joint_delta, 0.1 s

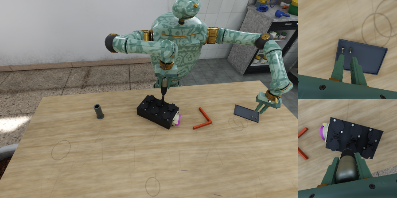R joints 125 40 -96 107 -112 112 40, 498 -167 245, 7 -1 -100, -16 -99 0, 34. L joints 122 47 -137 68 140 -74 173, 598 428 69, 3 -6 -100, -59 -81 3, 16. Torso joints 221. Base. Camera 1116 -328 797, -69 8 -72, 12 99 1

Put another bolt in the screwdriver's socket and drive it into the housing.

R501499500498501501499490 L463474497455493502501500 B500500500
